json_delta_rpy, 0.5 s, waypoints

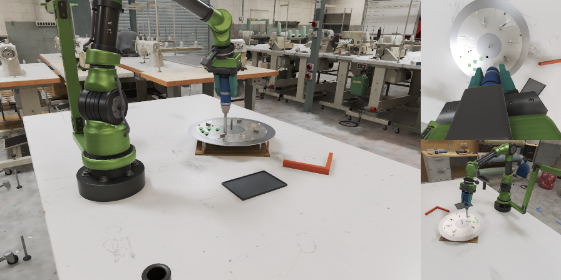R 403 54 199, 24 15 -96, 54 -84 0, 38. Camera -172 -743 401, 51 79 -35, 84 -54 1

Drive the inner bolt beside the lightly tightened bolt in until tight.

{"arm": {"position": {"x": 0.0, "y": 1.5, "z": 1.3}, "rotation": {"roll": 0.0, "pitch": 0.4, "yaw": 0.0}, "grip": 0.01}}
